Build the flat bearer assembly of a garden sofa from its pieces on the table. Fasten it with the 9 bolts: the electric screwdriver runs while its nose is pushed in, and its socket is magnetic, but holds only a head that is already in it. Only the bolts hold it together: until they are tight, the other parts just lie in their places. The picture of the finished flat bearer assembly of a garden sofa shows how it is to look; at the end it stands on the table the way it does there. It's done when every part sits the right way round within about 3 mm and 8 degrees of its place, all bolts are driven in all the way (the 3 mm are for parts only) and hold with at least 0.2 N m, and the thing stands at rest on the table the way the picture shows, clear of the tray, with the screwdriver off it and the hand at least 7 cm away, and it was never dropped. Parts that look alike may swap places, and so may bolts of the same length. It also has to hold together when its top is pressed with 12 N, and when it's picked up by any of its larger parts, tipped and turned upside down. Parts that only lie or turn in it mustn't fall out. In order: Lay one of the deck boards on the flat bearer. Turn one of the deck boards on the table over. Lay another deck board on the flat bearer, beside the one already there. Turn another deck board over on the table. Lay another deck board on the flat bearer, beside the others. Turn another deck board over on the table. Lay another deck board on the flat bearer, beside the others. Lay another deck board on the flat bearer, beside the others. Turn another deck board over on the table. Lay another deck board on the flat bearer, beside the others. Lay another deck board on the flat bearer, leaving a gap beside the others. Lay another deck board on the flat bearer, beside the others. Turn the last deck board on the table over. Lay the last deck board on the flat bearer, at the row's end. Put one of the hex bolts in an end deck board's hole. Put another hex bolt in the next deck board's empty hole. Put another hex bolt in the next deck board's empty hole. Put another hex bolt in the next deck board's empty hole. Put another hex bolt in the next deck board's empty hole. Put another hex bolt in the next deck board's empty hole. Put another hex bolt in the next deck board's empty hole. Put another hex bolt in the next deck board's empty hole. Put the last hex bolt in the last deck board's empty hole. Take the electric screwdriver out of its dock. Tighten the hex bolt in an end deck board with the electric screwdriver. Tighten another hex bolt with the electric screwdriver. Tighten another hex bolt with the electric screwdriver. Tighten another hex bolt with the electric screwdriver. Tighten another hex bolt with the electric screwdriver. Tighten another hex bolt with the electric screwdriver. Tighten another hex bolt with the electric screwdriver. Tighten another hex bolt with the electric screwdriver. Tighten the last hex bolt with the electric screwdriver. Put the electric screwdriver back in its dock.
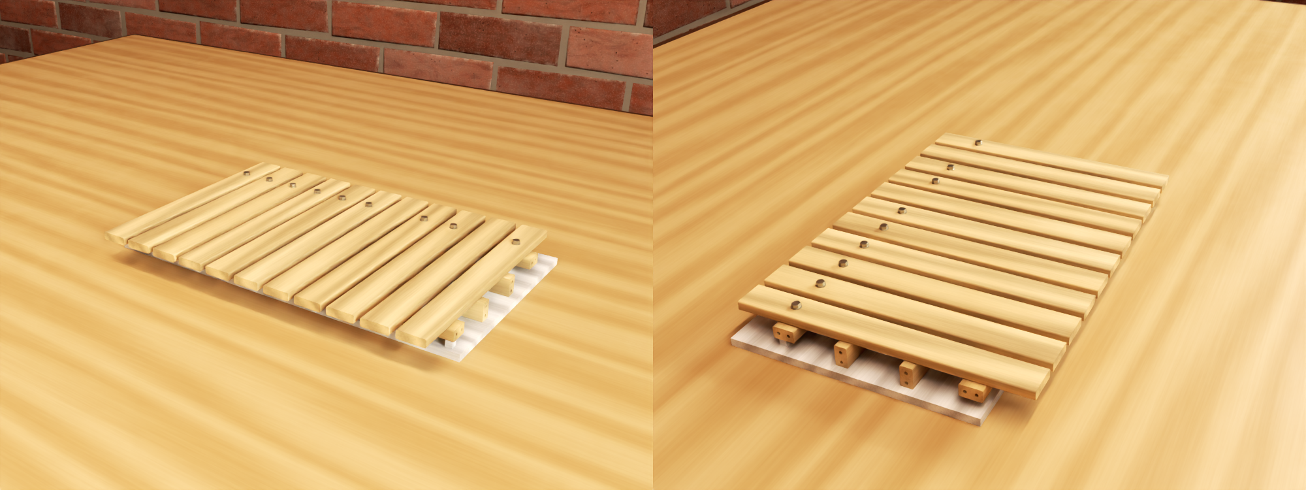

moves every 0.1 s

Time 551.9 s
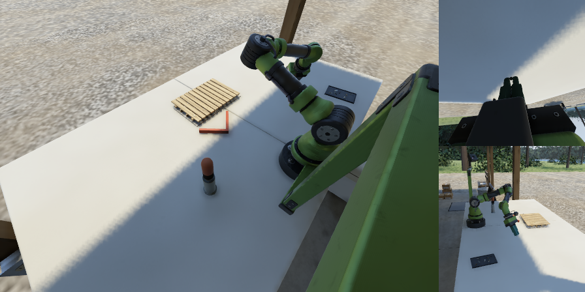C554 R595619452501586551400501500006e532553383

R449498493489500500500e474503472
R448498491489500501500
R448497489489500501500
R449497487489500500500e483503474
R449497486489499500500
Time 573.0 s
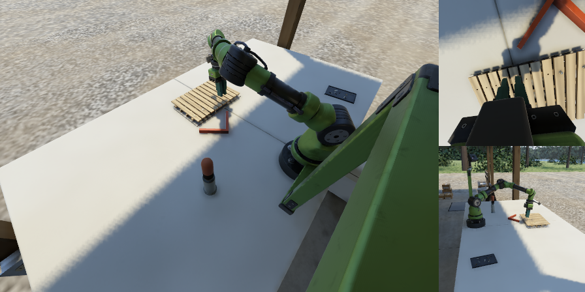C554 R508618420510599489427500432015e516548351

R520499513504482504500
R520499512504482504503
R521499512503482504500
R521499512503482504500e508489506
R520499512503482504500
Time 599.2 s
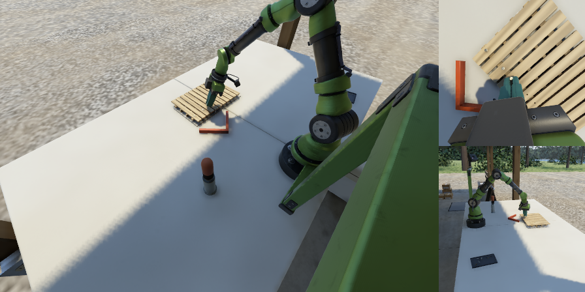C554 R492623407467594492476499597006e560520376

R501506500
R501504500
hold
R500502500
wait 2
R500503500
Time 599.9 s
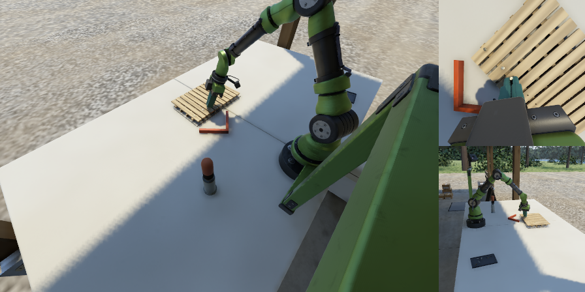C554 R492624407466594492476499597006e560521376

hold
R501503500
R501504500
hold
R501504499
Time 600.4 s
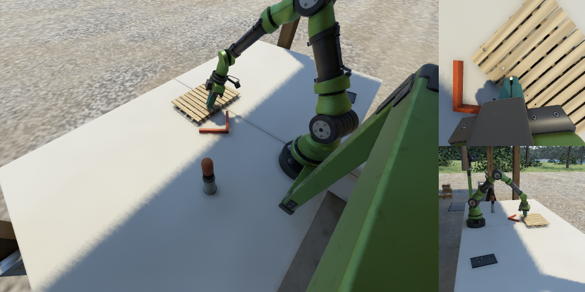C554 R492625407466594492476499597006e560521377

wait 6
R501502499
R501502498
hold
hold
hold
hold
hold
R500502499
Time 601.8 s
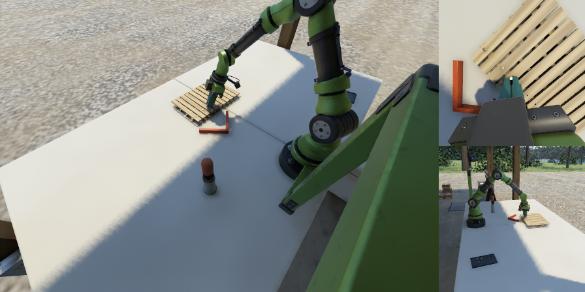C554 R492625407466594493476499597006e560521376

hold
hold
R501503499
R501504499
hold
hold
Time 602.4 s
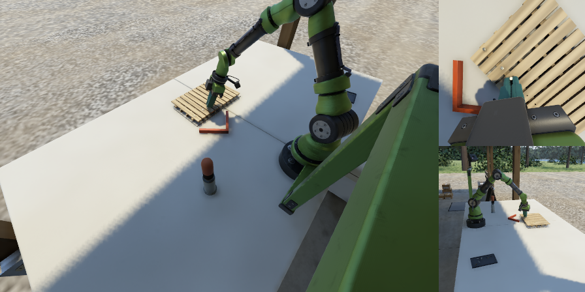C554 R492625407466594493476499597006e560521377

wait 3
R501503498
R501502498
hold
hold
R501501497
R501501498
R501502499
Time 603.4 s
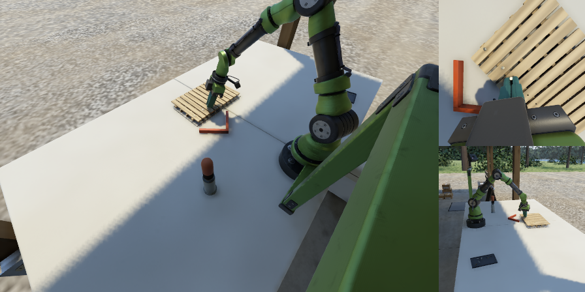C554 R492625407466594493476499597006e560521376

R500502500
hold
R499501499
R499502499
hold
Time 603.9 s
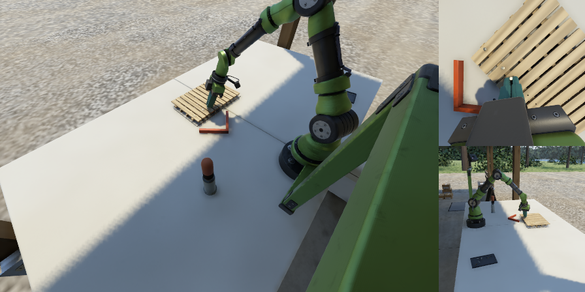C554 R492625407467594493476499597006e560521376

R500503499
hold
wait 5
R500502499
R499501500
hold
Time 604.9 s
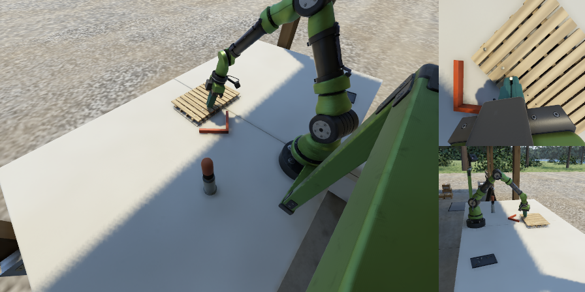C554 R492625407466594492476499597006e560521376

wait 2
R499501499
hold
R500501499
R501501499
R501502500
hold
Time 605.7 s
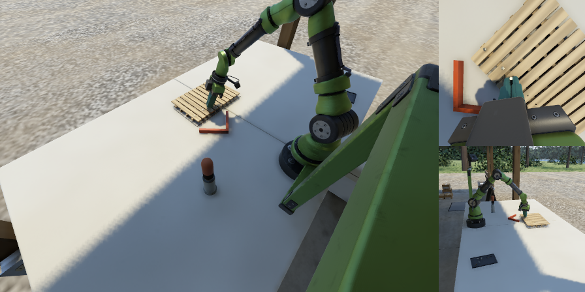C554 R492625407466594493476499597006e560521376

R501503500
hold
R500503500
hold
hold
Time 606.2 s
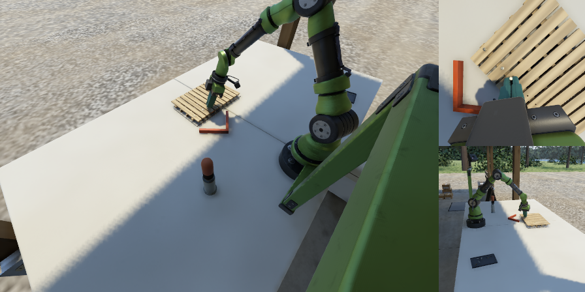C554 R492625407466594492476499597006e560521377

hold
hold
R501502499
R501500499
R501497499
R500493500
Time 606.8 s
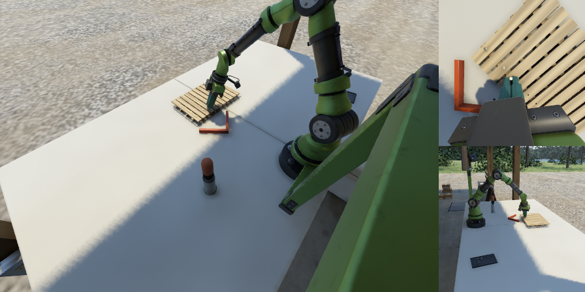C554 R492624407467594492476499597006e560521376

R499492501
R499493500
hold
hold
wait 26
R500502500
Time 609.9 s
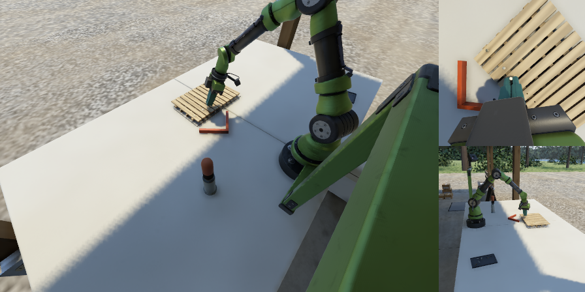C554 R492622407467594492476499597006e561520375

R501505500
R501507500
R500507500
R500505501
hold
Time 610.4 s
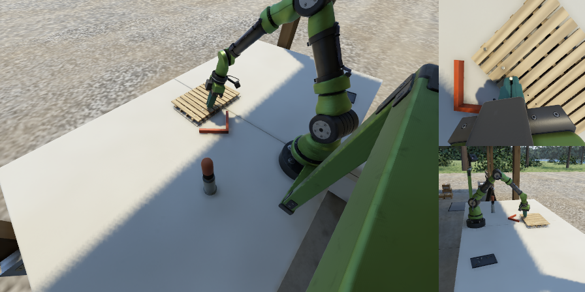C554 R492625407467594492476499597006e560521376

R500501501
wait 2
R500501500
R501501500
R501502500
hold
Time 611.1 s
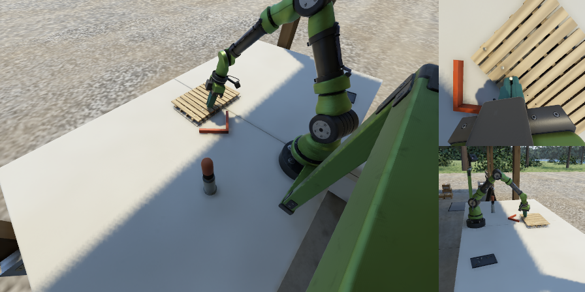C554 R492625407466594492476499597006e560521377

R500503500
hold
hold
hold
hold
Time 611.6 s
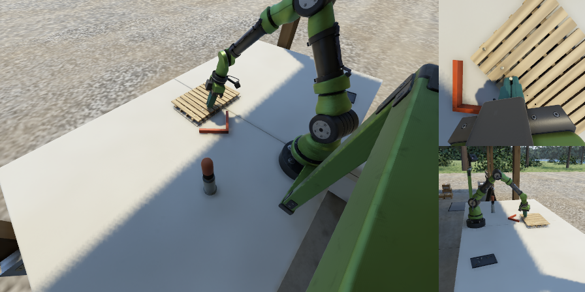C554 R492625407466594492476499597006e560521377

hold
hold
R501502499
R501501499
R501501498
hold
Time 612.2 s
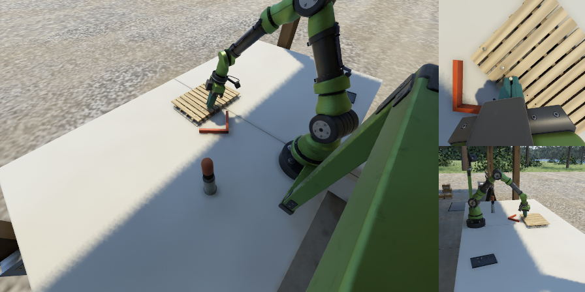C554 R492625407466594493476499597006e560521377

hold
hold
R501501500
hold
R500501500
hold
hold
R500502499
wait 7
R499501499
hold
R498501499
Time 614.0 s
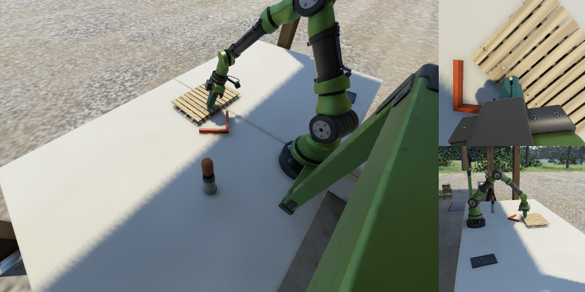C554 R492625407467594492476499597006e560521376

hold
hold
R500501499
R501501500
hold
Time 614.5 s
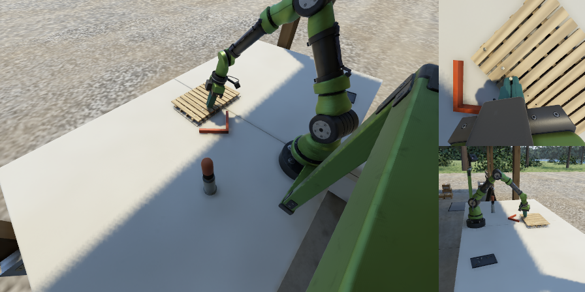C554 R492625407466594492476499597006e560521377

R500501501
hold
R500502500
hold
hold
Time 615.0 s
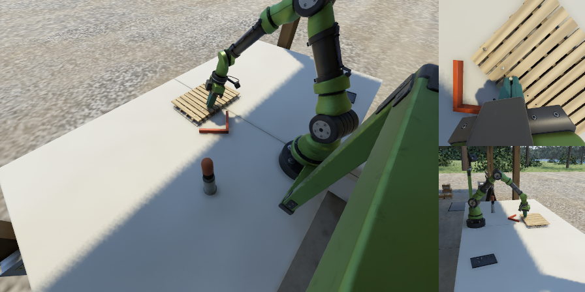C554 R492625407466594492476499597006e560521377

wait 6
R500501499
R501501499
hold
R500501500
R500501501
R499501501
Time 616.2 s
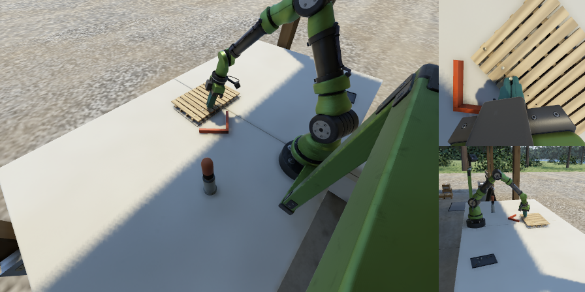C554 R492625407467594492476500597006e560521377

R499501500
hold
R500502499
hold
hold
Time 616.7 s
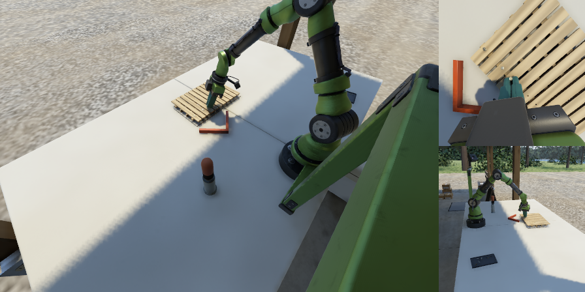C554 R492625407466594493476499597006e560521377

hold
hold
hold
hold
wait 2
R500501499
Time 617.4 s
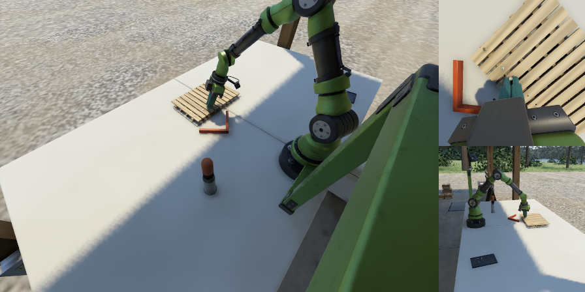C554 R492625407466594493476499597006e560521377

R500499500
R500496500
R500492501
R500491500
R500493500
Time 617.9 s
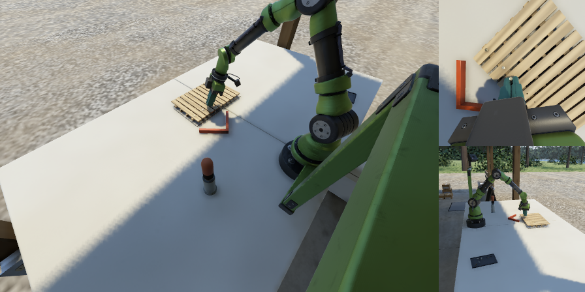C554 R492622407467594492476499597006e561520375

hold
R500499500
hold
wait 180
R500499500
R501496500500500499500
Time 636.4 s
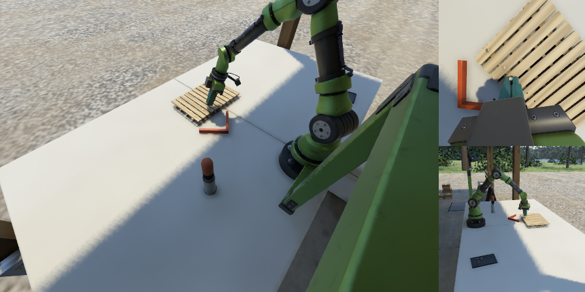C554 R492621407467594492476499597006e561519375

R502492499500500498500
R508489498501500495500
R515487498502500491500
R522490498503499487500
R527494498504499483500
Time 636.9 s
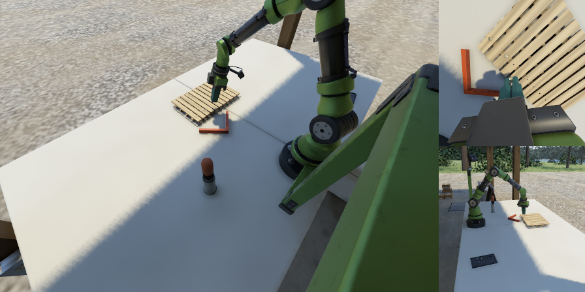C554 R500616406482598496475499597006e560516369

R529498497505499481500
R529500497505499481500
R530502497505499481500
R530503497505499481500
R530504497505499481500
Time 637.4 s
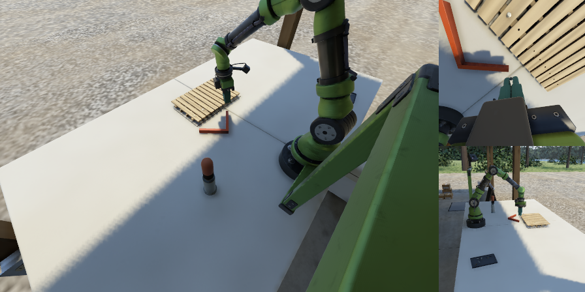C554 R515616404516599506473499596006e556514362

R530504498505499481500
R530504498505499481500
R529504496505500481500
R529504496505500481500
R528505497505499481500
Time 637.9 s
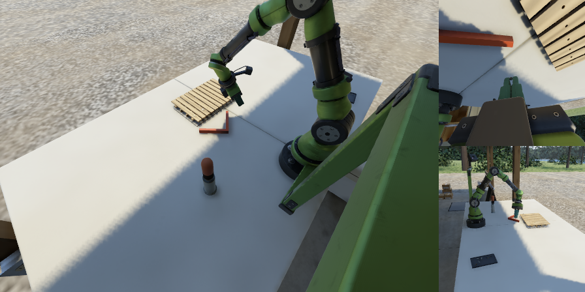C554 R531618403548586515472499596006e550516360

R528506497505499481500
R528506496505499481500
R529508496505499482500
R529510495505499482500
R528512496505499482500
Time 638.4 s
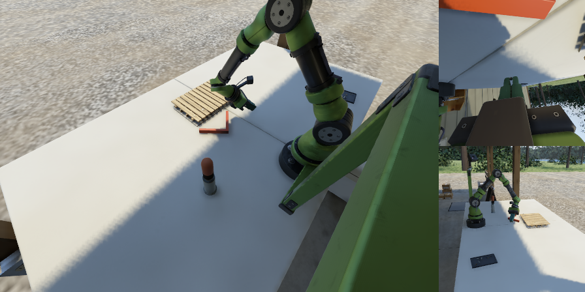C554 R546623401574563523470500595006e540522359

R525512497505499483500
R519512498504500487500
R512512498503500492500
R506511499
R502509500
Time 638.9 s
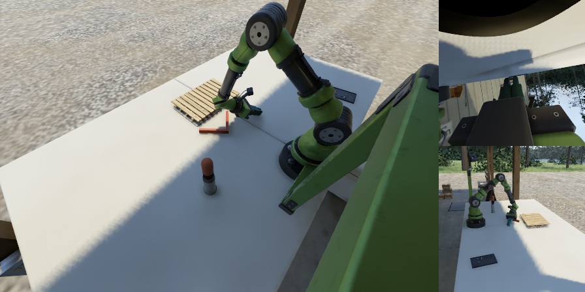C554 R554628400583548527469500595006e531531361

R500506500
R500504500500500500515
R500502500500500500508
hold
hold
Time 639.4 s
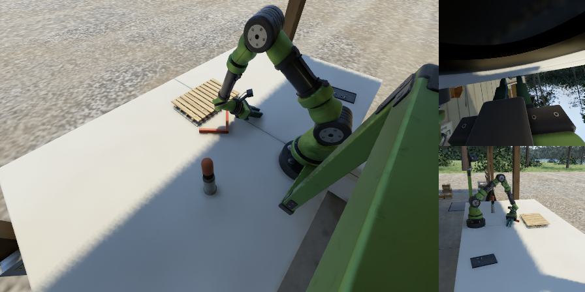C554 R554630400583549527470500595021e530532361

hold
hold
R500499500500500500510
R500489500
R500479500
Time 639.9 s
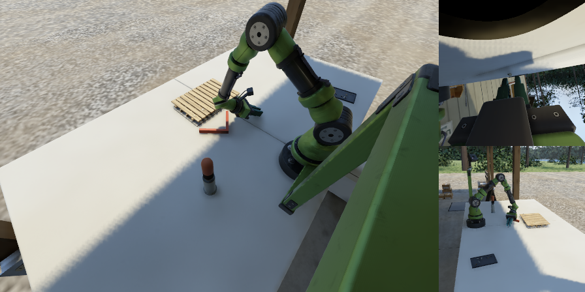C554 R554627400583549527470499595014e531531361

R500483500
hold
hold
R500500500
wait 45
R500500500500502500500
R500500500500505500505
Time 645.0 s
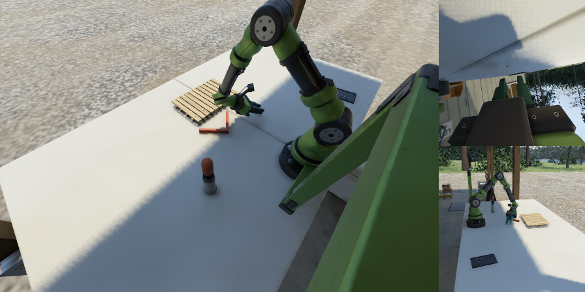C554 R554624400583549526470500596024e533528360

R500500500500509500500
R500501499500512500504
R500501498499515500500
R500500499499517500500
R500500499500517500500
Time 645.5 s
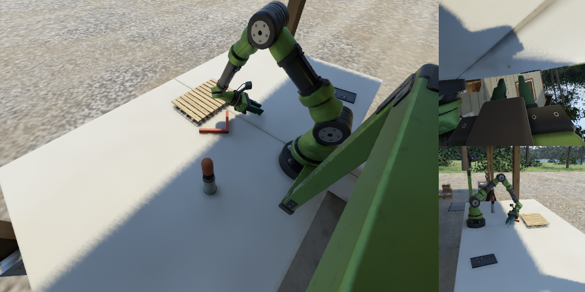C554 R554624400587549508490500600029e533532365

R500500499500515500500
R500501499500510500500
R500501500500506500505
R500500500
R500500500500501500500
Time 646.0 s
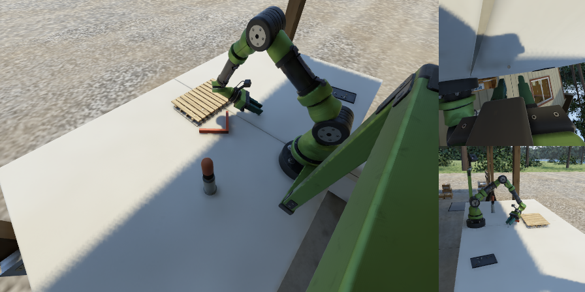C554 R554624399587549491511500599028e533534368

hold
R500500500500500500505
R500500500500500500497
hold
hold
R500500500500500500507
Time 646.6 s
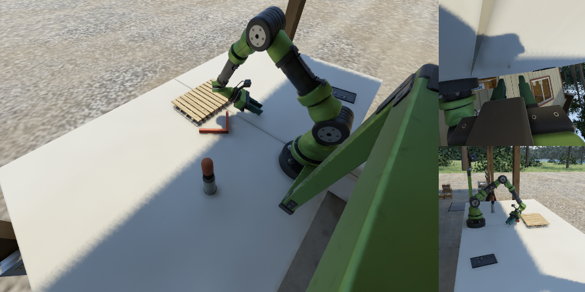C554 R554624399587549490511500599030e533534368

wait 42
R500500500500500500495
R500502500
R500505500500500500485
R500509500
R499511500
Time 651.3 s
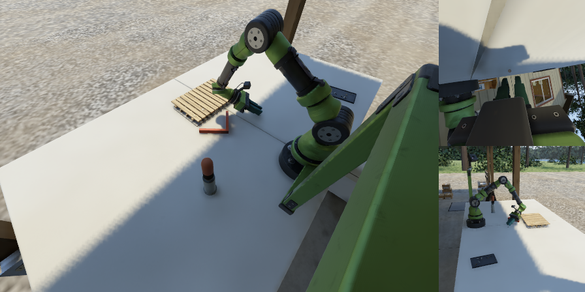C554 R554627399587549490511500599015e532536369

R499510499500501500500
R500508499
R500506500
R500503500500500500503
R500501500
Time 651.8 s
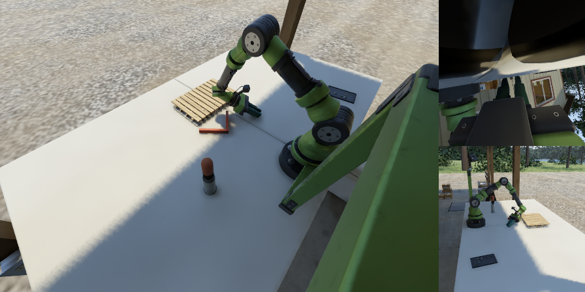C554 R554630399587548489512500599015e531539371

hold
hold
R500500500500499500495
hold
hold
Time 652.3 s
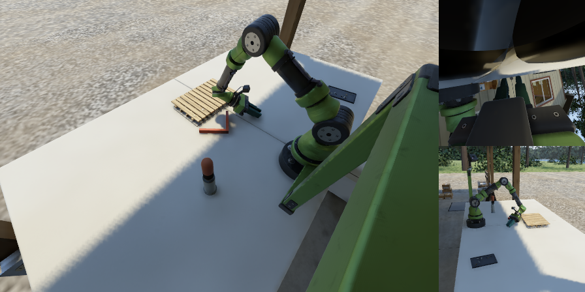C554 R554630399587548490511500599018e531539370

R500500500500500500505
hold
hold
hold
R500500500500500500487
hold
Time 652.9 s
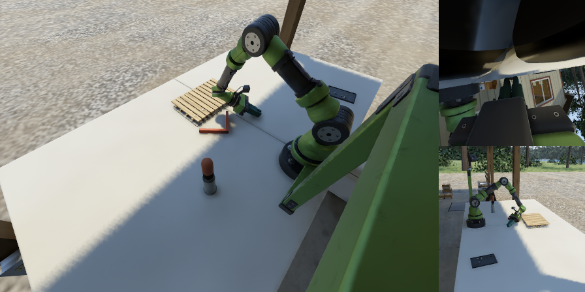C554 R554630399587548490511500599006e531539370

hold
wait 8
R499497500
R498492500501500501500
R493486501501500505500
R487482502501499509500
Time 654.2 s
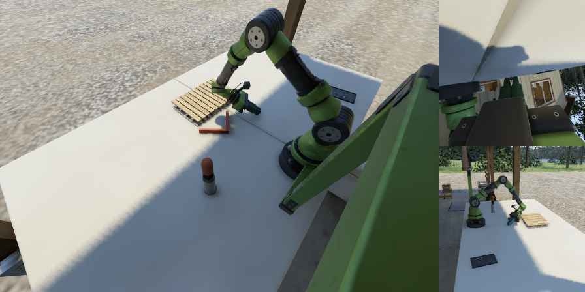C554 R553627399585551491511499599006e533535369

R481483503501497513500
R477486504502497516500
R474489504502497518500
R472492504501496519500
R471493505501496520500
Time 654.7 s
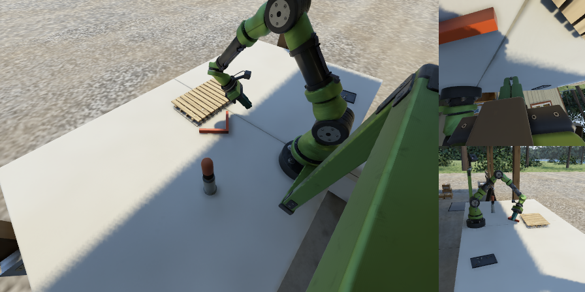C554 R539620401564576497504500600006e542524364

R471493505501497520500
R471494504501497519500
R471495504501496519500
R470496503500496519500
R471497503500496519500
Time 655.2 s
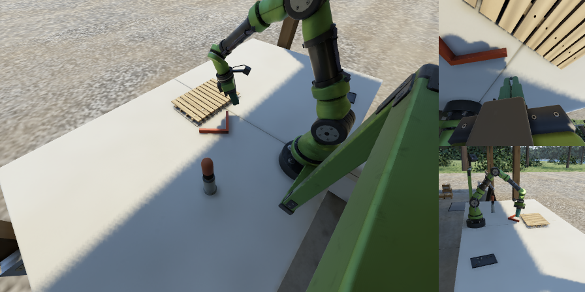C554 R523617403534594501498500600006e550517362

R470498504500497519500
R470497504499497519500
R470498504499496519500
R471498504499496520500
R472499503499496520500
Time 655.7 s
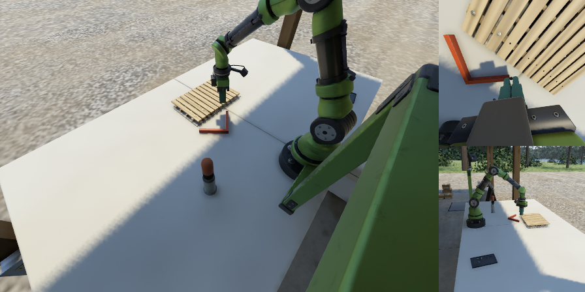C554 R507616405499600500491499600006e556515363

R472500503498497519500
R472502503498497518500
R473504503498497518500
R478507502499497515500
R485510501499498510500
